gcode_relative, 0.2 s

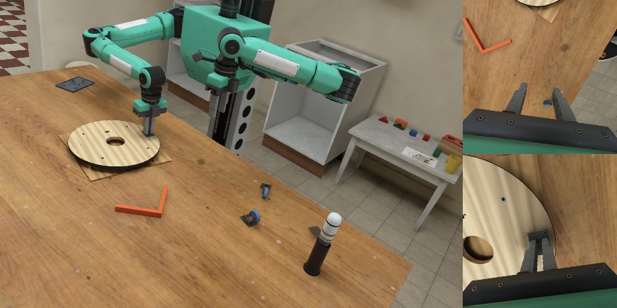R 496 82 56, -1 0 -100, -98 19 1, 9. L 493 379 272, 0 0 -100, -99 -17 0, 45. Base. Camera 1305 999 752, -71 -47 -52, -63 75 19

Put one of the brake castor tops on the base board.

T1 G91 G1 X-1.8 Y-1.4 Z-6.4 A-0.7 B-0.1 C0.0 S0.0
